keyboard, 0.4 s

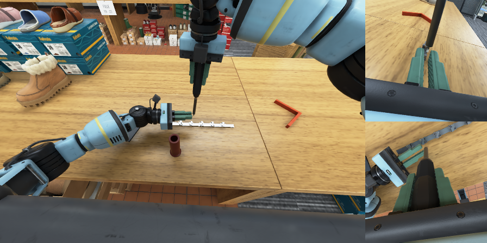R 50 237 348, -1 100 -1, 98 1 -22, 27. L 28 414 347, 99 7 8, 9 0 -100, 8. Base. Camera 1258, 0 80 60, 100 0 0

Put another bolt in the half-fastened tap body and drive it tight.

R> f2 x27 L> a31 f22 w7 k1 e4 j22 z24
